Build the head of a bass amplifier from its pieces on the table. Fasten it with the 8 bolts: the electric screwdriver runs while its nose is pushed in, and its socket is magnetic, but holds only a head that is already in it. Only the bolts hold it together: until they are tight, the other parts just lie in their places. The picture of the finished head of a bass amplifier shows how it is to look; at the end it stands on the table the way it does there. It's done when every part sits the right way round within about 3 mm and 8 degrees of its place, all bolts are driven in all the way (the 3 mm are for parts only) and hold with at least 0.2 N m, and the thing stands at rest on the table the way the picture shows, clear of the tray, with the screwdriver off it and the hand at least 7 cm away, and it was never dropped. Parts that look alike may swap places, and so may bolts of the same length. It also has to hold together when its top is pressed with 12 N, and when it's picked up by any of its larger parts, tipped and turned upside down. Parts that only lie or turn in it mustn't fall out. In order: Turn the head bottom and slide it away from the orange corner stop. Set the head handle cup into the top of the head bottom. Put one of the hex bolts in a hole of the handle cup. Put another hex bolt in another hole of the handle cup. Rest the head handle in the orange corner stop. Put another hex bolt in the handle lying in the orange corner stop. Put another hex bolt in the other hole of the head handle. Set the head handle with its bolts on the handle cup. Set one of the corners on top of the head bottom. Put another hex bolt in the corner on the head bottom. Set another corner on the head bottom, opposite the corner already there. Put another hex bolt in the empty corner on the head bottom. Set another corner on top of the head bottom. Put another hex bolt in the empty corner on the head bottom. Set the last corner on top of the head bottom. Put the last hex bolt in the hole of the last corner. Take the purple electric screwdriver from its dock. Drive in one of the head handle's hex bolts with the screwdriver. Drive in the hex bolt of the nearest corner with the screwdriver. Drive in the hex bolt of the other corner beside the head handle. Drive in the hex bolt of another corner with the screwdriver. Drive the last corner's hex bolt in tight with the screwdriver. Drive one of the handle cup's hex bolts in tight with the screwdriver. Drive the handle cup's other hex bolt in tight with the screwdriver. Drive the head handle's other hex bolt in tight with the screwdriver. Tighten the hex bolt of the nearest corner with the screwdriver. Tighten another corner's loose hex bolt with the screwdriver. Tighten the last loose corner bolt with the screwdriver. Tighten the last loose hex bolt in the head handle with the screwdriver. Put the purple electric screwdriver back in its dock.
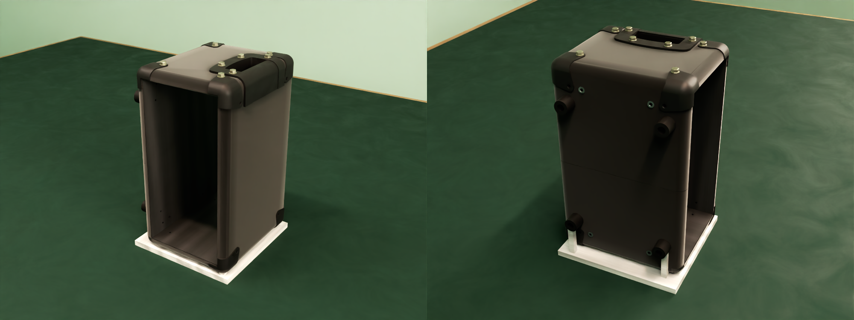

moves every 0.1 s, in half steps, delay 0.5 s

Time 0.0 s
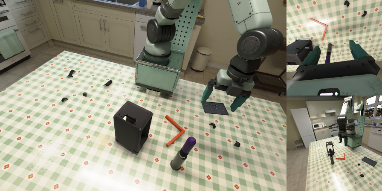C545 R579593338501600500596499472094e550489400

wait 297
R498500500
R484498498
R466494496500496500490
R448494493500486500500
R435496492500474500477
R419498490500464500500
R407500488500456500479
R403502487500452500500
R399502487500448500479
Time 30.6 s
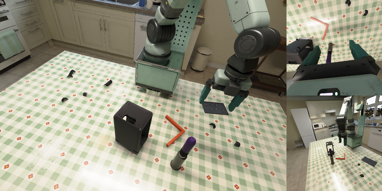C545 R576593338501600500596499473090e549489400

R403502486500450502500
R403504484500450502489
R401506485500450500500
R399508487500450500500
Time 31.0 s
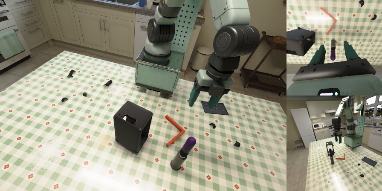C545 R559592336501600500600499497053e541487400

R399510489500448500500
R401514489500448502500
R407518490500452502500
R415524489500454500500
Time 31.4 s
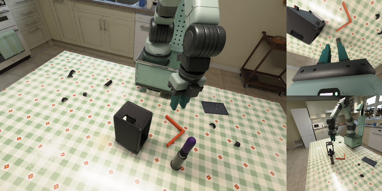C545 R538593333501600500594499535024e532487399

R425528490500460500500
R439534492500468500500
R463532493500482500500
R480530495
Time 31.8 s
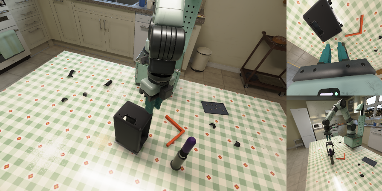C545 R516595330501600500574499567024e521489397

R492518497498498502500
hold
hold
hold
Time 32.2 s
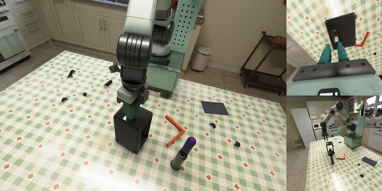C545 R500601328501600501551499586024e512494392

hold
hold
hold
hold
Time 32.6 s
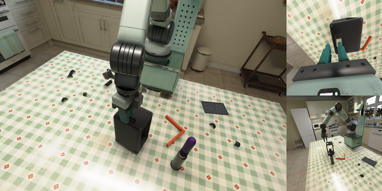C545 R497605327500600500548500588024e510496390

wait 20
R500512500
R498528502
R500538502
R502542500
R502540498
R500534498
R498522500
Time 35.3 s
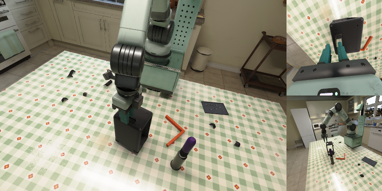C545 R497607327500600500549500587024e510496390

R498510500
hold
R500500500500500500476
hold
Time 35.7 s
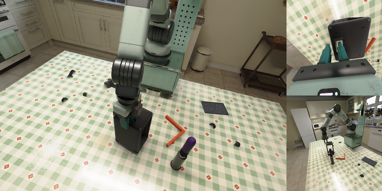C545 R498616327500600500549500587024e508499386

hold
hold
hold
hold
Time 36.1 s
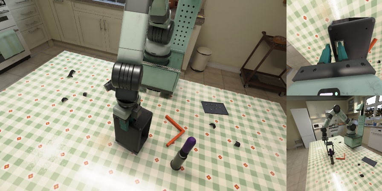C545 R497618327500600500549500587024e508501384

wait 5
R500498500502500498500
R498492500502504498500
R493488495504508499500
R483488490502516498500
R475492487502524498500
R470496484502528500500
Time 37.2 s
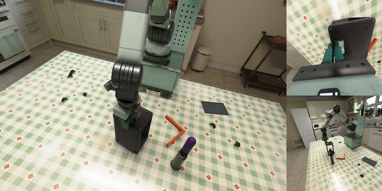C545 R497618327500600500549500587010e508501384

R470498480502530500500
R473496478500530500500
R472496480500530500500
R472496480500530500500
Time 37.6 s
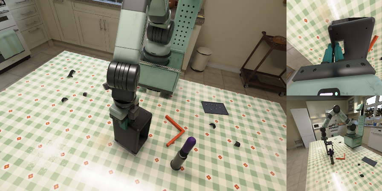C545 R495616326501600501556498583010e507501384

R472498482502530498500
R474496483502530498500
R472496482500530500500
R478496485500526500500
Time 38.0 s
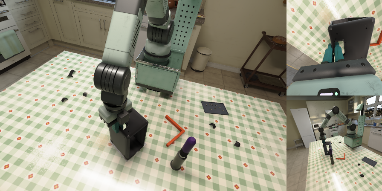C545 R489616322502600501573498568010e506504381

R481498490500522500500
R489500495500514498500
R494504497500508498500
R498504500
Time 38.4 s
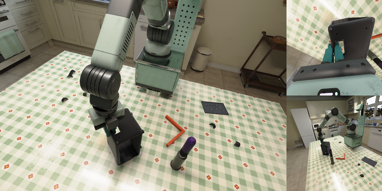C545 R482616318502600501587498550010e504508378

R502502500
R502500500
R502500500500500500500
R500502500
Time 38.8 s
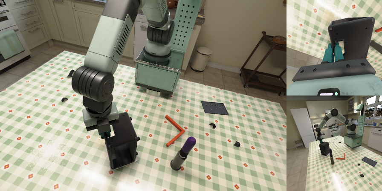C545 R479616316502600501593498537010e503510377

R500500500500500500500
hold
R500500500
hold
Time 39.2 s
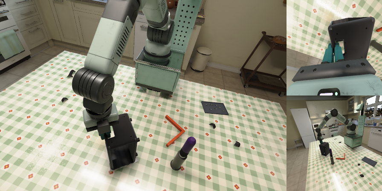C545 R479617316502600500593498536010e503510376

hold
hold
R500502500500500502515
R500502500500500502514
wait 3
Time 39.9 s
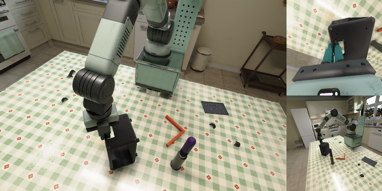C545 R479618316501600500593499536010e504510376

hold
hold
hold
hold
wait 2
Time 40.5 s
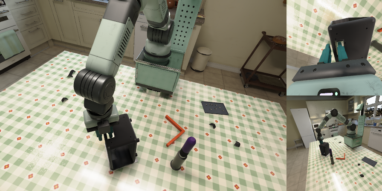C545 R479618316501600500593499536024e504510376

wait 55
R500498500
R500484500
R500466502
R490456501
R476458501498500502506
R449470506491506509500
R424484514482512516512
R406496522473516523500
R402504526470516526508
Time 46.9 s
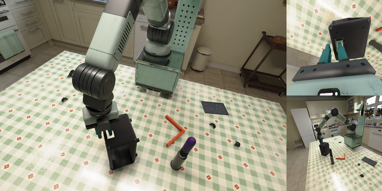C545 R479613316500600500593499536024e504509377

R397508533470516528500
R400510540472514529508
R405514548474510529500
R412516555476506527508
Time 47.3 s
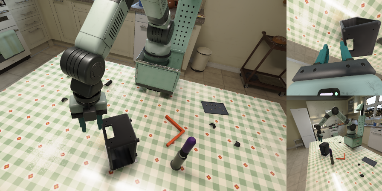C545 R466608318492599491595510530038e503505382

R419518562479504525500
R424522571481502524508
R436526574485500522500
R445528580489496521508e448514526
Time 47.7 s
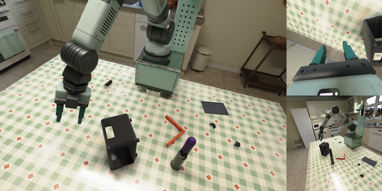C545 R445610325470591472593535515054e501501388

R457528585492494517500
R464528592494492513508
R478528596496488512500
R487528597499484508504
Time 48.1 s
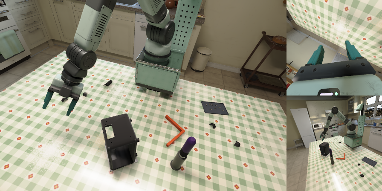C545 R428614339454579460585552506070e494501392

R498530596503482504500
R504532595506482501500
R512530594508480497500
R517530599513478494500
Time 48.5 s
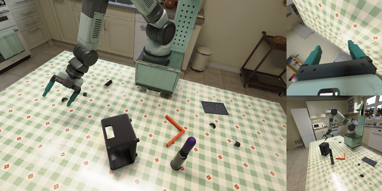C545 R419620358447571453578563507086e482504398

R523532600515474490500
R528532596518474486500
R536532595521472480500
R543532590521472478500
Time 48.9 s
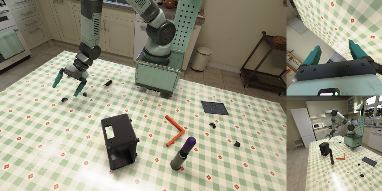C545 R419626379452571449574564519090e472507409

R545536588523470477500
R548538585523470475500
R553538588526468471500
R561536589526466469500
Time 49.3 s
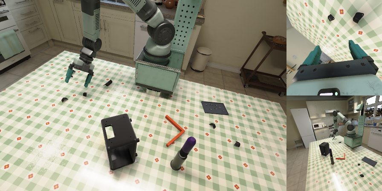C545 R425633400468580450573555540090e465508422

R560536580524466469500
R556538570522468469500
R549538557517472474500
R541536544513478479500
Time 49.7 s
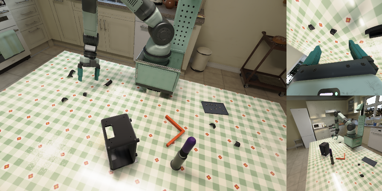C545 R435641419493591460570533563090e462509431

R526532530508486487500
R514528516
R507516507
hold
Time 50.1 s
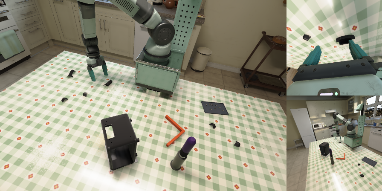C545 R447649435522595478556507582090e457517426

hold
hold
hold
hold
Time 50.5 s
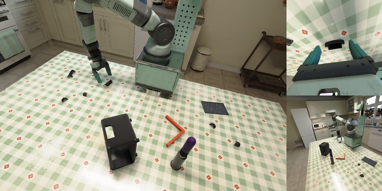C545 R452655441531594484550499587090e452525423

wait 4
R500502500
R500514500
R502532498500498500500
R502534496
R500520498
hold
hold
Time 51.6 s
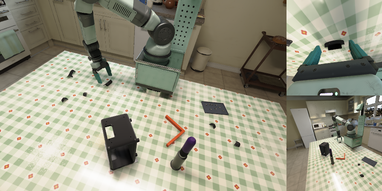C545 R452655441530594484550499587090e452525423

hold
hold
R500500498500500500497
hold
